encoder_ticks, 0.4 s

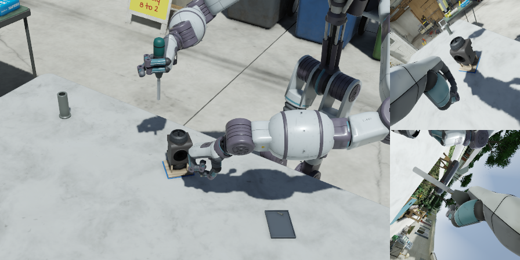R joints 32 45 -36 117 -9 -26 -30, 749 -196 379, 97 -25 0, 25 97 3, 0, tips 48 75 129, 29 48 84, 8 48 83. L joints 59 38 -67 84 82 -52 -37, 701 104 93, 1 0 -100, -35 94 0, 0, tips 25 -51 133, 28 -66 135, 9 -56 79. Torso joints 564. Base. Camera 1482 913 1112, -54 -59 -60, -76 64 5
2415,2566,1643,3376,1941,1753,1706,0,48,75,129,29,48,84,8,48,83,2720,2482,1290,2999,2978,1455,1627,0,25,-51,133,28,-66,135,9,-56,79,564,0,0,2048

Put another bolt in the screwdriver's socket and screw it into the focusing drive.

2418,2568,1639,3377,1949,1749,1707,0,47,79,127,30,55,73,8,56,72,2740,2467,1293,2918,3125,1341,1338,0,26,-55,131,29,-63,133,9,-56,78,564,0,0,2048
